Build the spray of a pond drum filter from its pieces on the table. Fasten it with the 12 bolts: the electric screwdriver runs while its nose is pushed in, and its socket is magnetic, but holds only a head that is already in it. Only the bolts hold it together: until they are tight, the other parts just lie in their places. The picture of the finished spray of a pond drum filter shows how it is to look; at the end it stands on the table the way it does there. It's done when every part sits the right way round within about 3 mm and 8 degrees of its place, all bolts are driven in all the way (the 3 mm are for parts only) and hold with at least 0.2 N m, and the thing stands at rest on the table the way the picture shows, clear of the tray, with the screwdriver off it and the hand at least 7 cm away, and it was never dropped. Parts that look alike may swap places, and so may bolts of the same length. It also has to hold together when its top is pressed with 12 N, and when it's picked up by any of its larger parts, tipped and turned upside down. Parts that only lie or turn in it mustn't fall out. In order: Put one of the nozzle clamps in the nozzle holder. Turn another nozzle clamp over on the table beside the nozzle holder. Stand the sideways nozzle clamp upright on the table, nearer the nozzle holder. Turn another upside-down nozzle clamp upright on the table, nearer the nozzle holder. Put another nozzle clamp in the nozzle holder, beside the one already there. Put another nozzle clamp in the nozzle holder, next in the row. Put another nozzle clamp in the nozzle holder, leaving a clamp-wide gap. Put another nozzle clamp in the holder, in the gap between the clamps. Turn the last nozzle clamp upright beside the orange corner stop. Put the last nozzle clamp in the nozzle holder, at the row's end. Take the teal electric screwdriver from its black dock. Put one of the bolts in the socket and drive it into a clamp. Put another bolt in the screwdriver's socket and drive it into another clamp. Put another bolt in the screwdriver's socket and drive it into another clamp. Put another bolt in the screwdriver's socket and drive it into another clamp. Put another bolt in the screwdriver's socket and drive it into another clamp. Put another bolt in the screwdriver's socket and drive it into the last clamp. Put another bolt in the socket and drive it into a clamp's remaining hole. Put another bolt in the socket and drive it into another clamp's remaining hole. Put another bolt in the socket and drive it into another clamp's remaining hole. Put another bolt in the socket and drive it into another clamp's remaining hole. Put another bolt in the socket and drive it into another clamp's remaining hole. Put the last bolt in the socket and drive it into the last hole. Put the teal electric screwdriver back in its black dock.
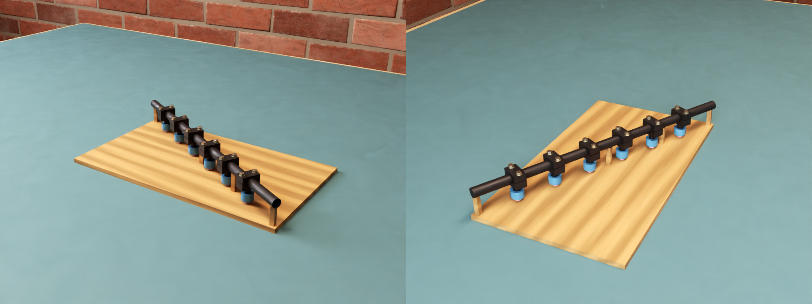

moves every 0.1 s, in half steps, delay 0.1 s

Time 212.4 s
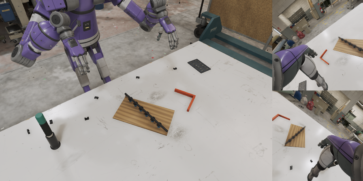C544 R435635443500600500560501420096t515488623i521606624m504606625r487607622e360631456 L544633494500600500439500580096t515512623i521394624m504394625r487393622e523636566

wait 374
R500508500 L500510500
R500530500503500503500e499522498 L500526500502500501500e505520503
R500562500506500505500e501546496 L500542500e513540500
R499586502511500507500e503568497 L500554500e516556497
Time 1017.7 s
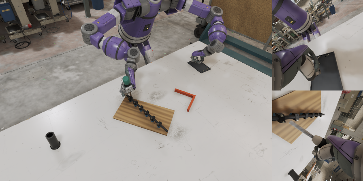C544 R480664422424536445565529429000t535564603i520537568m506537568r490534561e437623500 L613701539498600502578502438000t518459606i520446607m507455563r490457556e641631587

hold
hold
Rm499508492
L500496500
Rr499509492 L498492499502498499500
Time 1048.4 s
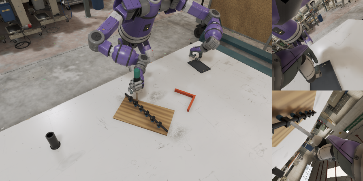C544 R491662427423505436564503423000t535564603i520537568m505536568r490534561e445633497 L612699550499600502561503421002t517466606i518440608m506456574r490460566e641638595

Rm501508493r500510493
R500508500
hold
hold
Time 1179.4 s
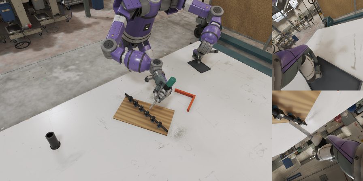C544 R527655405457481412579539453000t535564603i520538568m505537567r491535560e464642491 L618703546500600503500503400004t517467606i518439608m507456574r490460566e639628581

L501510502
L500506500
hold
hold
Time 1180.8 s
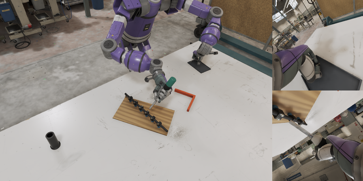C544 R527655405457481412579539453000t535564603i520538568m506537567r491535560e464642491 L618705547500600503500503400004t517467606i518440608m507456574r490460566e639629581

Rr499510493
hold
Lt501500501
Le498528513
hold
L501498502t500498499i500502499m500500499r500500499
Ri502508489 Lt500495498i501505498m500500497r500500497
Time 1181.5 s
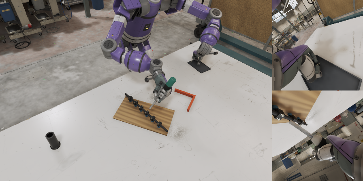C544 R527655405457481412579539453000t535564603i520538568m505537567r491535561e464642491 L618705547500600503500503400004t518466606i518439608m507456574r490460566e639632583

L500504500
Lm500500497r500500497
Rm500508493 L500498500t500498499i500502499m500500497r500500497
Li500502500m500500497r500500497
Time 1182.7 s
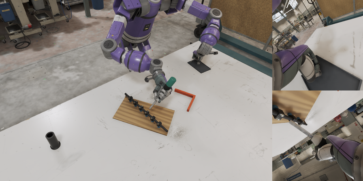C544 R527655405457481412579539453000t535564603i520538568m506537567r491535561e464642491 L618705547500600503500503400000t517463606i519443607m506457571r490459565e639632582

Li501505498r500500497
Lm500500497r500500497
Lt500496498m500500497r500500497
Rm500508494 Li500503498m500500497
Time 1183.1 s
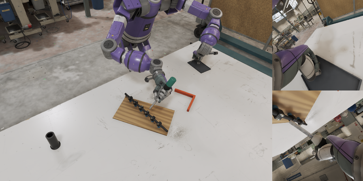C544 R527655405457481412579539453000t535564603i520538568m506537567r491535561e464642491 L618705547500600503500503400000t518460605i519446607m506456570r490459562e639631582

Li500504498m500500497r500500497
Ri501508489m499508493 Lm500500497r500499497
Lm500500497
Lr500499498
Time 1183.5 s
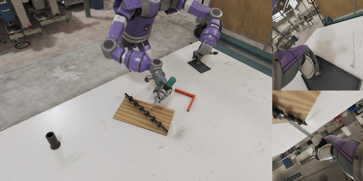C544 R527655405457481412579539453000t535564603i520538568m506537567r491535561e464642491 L618705547500600503500503400000t518459605i519446607m506456566r490459558e639631582

Lm500499498r500499498
L500498500
L500494500m500499499r500499499e501488498
Rr498509492 L500488500
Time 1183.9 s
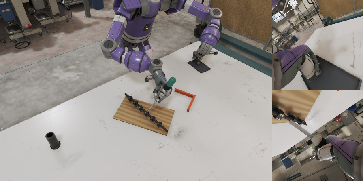C544 R527655405457481412579539453000t535564603i520538568m505537567r491535561e464642491 L618705547500600503500503400000t518459605i519446607m506455563r490458556e639631582

L500484500i501504498e505478496
L500480500
L500480500
Rr500510493 L500484500
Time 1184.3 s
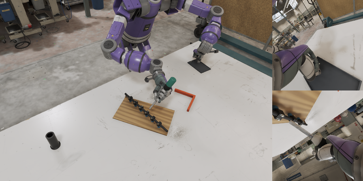C544 R527655405457481412579539453000t535564603i520538567m505537567r490535560e464642491 L618701546500600503500503400000t518459605i519446607m506455563r490457555e640627581

Ri502509490m501508493
hold
hold
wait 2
Ri501508489 Lt501496499
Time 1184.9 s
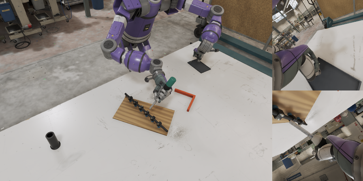C544 R527655405457481412579539453000t535564603i520538568m506537567r491535560e464642491 L618700546500600503500503400000t518459605i519446607m506455563r490457555e640627582

hold
Rm499508493
hold
hold
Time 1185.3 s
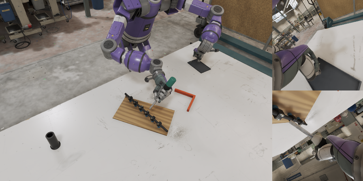C544 R527655405457481412579539453000t535564603i520538568m505537567r491535560e464642491 L618700546500600503500503400000t518459606i519446607m506455563r490457555e640627582

hold
Ri500509489
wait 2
L500496500
L501494498498502499500
R505500503504498499500 L500492494495504497500
R514504506508496498500 L500490487493508496500
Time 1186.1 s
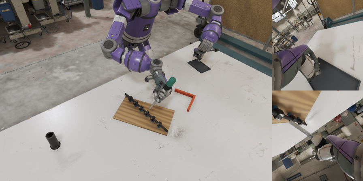C544 R527655405457481412579539453000t535564603i520538568m505537567r490535560e464642491 L618699546501600502499502400000t518459606i519446607m506455563r490457555e640626582

R524508511514494498500 L500490481488512495500
R534512515520492496500i501508489 L501492475486516494500
R546516519525488494500m501508493 L501494470483518491500
R553520523530486495500 L501498468480518489500
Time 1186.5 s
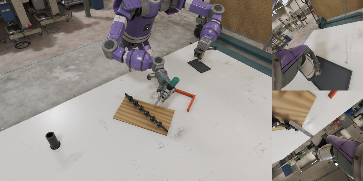C544 R534658407461492408582542461000t535564603i520538568m505537567r490535560e466642490 L618697541504600493489493401000t518459606i519446607m506455563r490457555e640625581

R558522526532484494500 L501500468480520489500
R560520525532484494500 L501500468480520489500
R560522524534484494500e526486490 L501498468480520489500
R560522524533484492500 L500498466481520491500
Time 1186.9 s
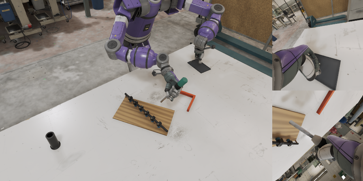C544 R547664413472514405587545481000t535564603i520538568m506537567r490535560e470641489 L619697534510597477474480406000t518459606i519446607m506455563r490457555e640624580

R558522524533484492500i501508489 L498500467481520491500
R561524527536484493500m500508493 L493500469478520490500
R559522530534484494500 L482500470478520490500
R559522534534484494500 L470500471481520491500e492496481
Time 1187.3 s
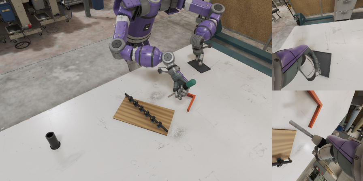C544 R560670418483537409590543501000t535564603i520538568m506537567r490535560e477639487 L618697526512591461459469414000t518459606i519446607m506455563r490457555e639623579

R555522544534482494500m499508493 L454498472481520491500
R550522554534484494500 L444496475480518489500
R547522563534484494500 L434498476481518491500
R549522571534484494500 L432498475483518491500
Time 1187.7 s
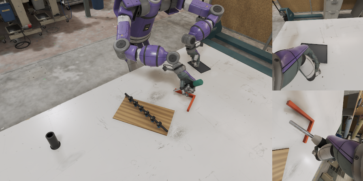C544 R572676428496558419591537522000t535564603i520538568m505537567r490535560e483639486 L608696520511584447445461426000t518459606i519446607m506455563r490457555e637623574

R547524571534484494500e521502502 L432498475483518491500
R548526573536484493500 L430498476481520491500
R543524571534484494500 L432498475481520491500
R544526574534484494500 L432498475481518491500
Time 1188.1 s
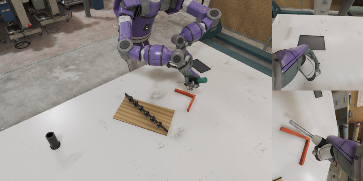C544 R582682444507576435588525539000t535564603i520538568m505537567r490535560e488640487 L593695514508576435433456440000t518459606i519446607m506455563r490457555e630626565

R546524574534484494500 L432498475481518491500
R543524571534484494500 L437502478483518491500
R538524568530486495500 L445506479485516492500
R532524563526486496500 L457510482488512495500
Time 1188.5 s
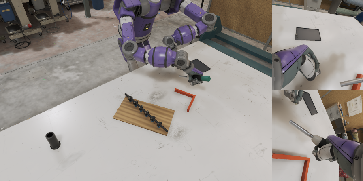C544 R592688460517588456584511554000t535564603i520538568m505537567r490535560e495644489 L579695508503566425423454456000t518459606i519446607m506455563r490457555e621630556

R523524554522490495500m500508494 L470512490493508496500
R512524545516494497500 L482512495495504497500
R501520531508496498500 L491510499498502499500
R496516522504498499500i502508489 L498508499
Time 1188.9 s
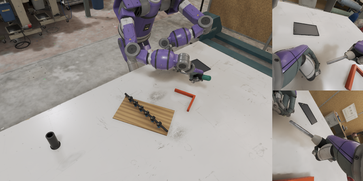C544 R596693471522593470580501560000t535564603i520538568m505537567r490535560e498648491 L573697506501562421420454462000t518459606i519446607m506455563r490457555e615633552

R493510512m501508493 L500504500
R494508508
hold
hold
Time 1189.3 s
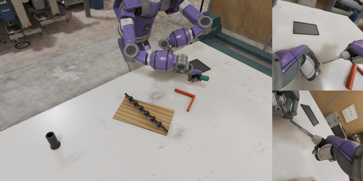C544 R595696474522593470580500560000t535564603i521538568m506537567r491535560e497650492 L573698506501562421419454463000t518459606i519446607m506455563r490457555e615633552

hold
Ri501509490
R501498502m499508493
hold
hold
Ri501508489
hold
hold
hold
Ri500509489
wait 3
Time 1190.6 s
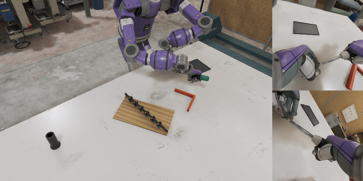C544 R595696474522593470580500560000t535564603i520538568m505537567r490535560e497650492 L573698506501562421419454463000t518459606i519446607m506455563r490457555e615633552

hold
hold
hold
Ri501508489m501508493
hold
hold
hold
Ri501508489
Rm500508493
hold
hold
hold
Rm499508493
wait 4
Ri502508489
hold
Rm500508493
hold
hold
hold
Ri501509489
hold
hold
Rm501508493
hold
hold
hold
Ri500509490
Rm500508493
hold
Rm499508493
hold
hold
Ri501508489
hold
hold
hold
L501496498t501497499
L502494493t501498499i500503498
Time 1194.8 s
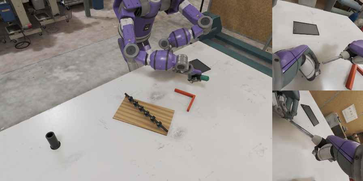C544 R595696474522593470580500560000t535564603i520538568m505537567r490535560e497650492 L573698506501562421419454463000t518459606i519446607m506455563r490457555e615633552

Ri502508489 L503494491m500500501r500500501
L503494491
L505496494
Rm501508493 Lm500500501r500501501
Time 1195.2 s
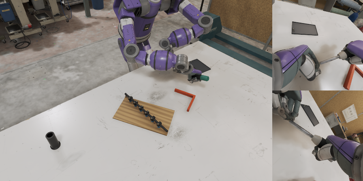C544 R595696474522593470580500560000t535564603i520538568m505537567r490535560e497650492 L573697504501562421420454463000t518459606i519446607m506455563r490457556e615632551

L502498499t500498499m500500502
L499498498i500502499r500501501
Lr500500501
Ri501509489 L499500498502500501500
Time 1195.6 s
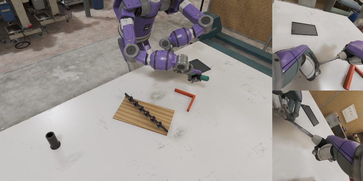C544 R595696474522593471580500560000t535564603i520538568m506537567r490535560e497650492 L574697504501562421419454463000t518459606i519446607m506455565r490458557e616632551

R500498500 Lt501499499r500500501
L502500499502502501500
Rm499508493 L500498500507504504500t501498499
L500496500512506507500
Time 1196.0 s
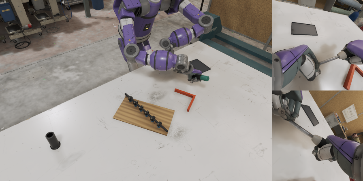C544 R595696474522593471580500560000t535564603i520538568m506537567r490535560e497650492 L574697504500563422420454463000t518459606i519446607m506455565r490458558e616631552

Ri500509489 L500496500517508507500
L502498499517508507500
Rr499509492 L502498499512506507500
Lt500498499
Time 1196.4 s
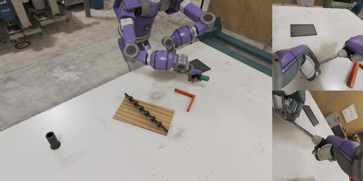C544 R595696474522593471580500560000t535564603i520538568m505537567r490535560e497650492 L574697504493571430420454461000t518459606i519446607m506455565r490458558e618629553

hold
hold
Ri501509490 Li501503498
Lt501497499i501504498m500501501
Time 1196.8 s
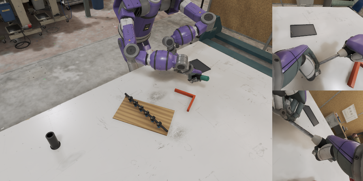C544 R595696474522593471580500560000t535564603i520538567m505537567r490535560e497650492 L574697504491572431420454461000t518459606i519446607m506455565r490458558e619628553

L502498499505502503500t501495498i501506497m500501500
Rm501508493 L503494497510502505500t501494497i501506496m500500499r500499499
Ri502508489 L505492494i501507496m500499498r500499498
L504492493m500499498
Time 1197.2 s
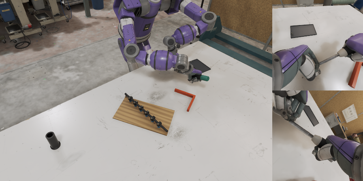C544 R595696474522593471580500560000t535564603i520538568m506537567r490535560e497650492 L574696504489575435421454460000t517459606i519446608m507456565r490457558e620627554

L503492491
Rm500508493 L505492490m500500499r500500499
L505492490
Ri501509490r500510493 L505492490
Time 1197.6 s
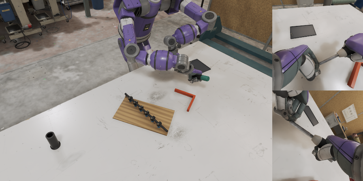C544 R595695473522593471580500560000t535564603i520537567m506536567r490534560e497650492 L574695503489575435421454460000t517459606i519446608m507455563r490457556e620626554

hold
hold
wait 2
L504496493
Rm499508493 L503498495500500500500i501506496
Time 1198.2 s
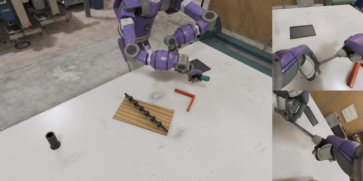C544 R596695473522593471580500560000t535564603i520538568m506536567r491535560e498650492 L574695503489575435421454460000t517459606i519446608m507455563r490457556e620626554

L500500500502500501500t501495498i501505497
L499504502502500501500t501496498
L497506505502500501500
Rr499510493 L497504505503500503500
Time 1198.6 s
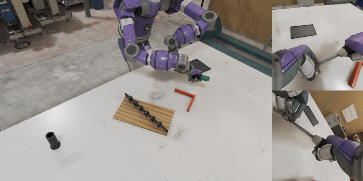C544 R596696473522593471580500560000t535564603i520538568m505536567r491535560e498650492 L574696504488576436422454459000t517459606i519446608m507455563r490457556e620626554

L499500502505502503500
L501498502505502503500t501497498i501504498
Rm500508494
L500498500r500500501
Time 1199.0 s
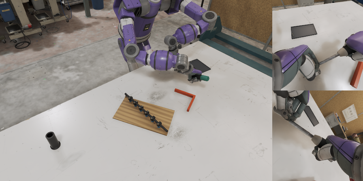C544 R595696474522593471580500560000t535564603i520538568m505537567r491535560e497650492 L574696505486578439422453458000t518459606i519446608m507455563r490457556e621626554

Lm500500501
L498498499
L497500497
Rm501508493 L499502496
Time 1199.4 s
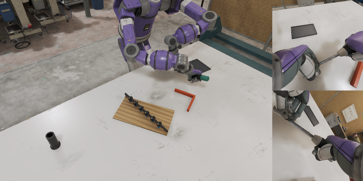C544 R595696474522593471580500560000t535564603i520538568m505537567r491535561e497650492 L573696504486578439422453458000t518459606i519446608m507455564r490457557e621626554

L501502498
R501498502500500500500 L502502499
L502502501
Ri500509489 L503500503
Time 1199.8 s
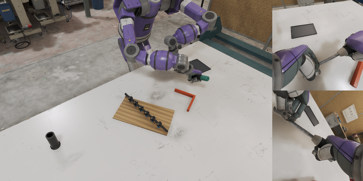C544 R595696474522593471579500561000t535564603i520538568m506537567r491535561e497650492 L573697504486578439422453458000t518459606i519446608m507455564r490457557e621626554

L503498503
Rm500508493
L500496500
Ri501508489
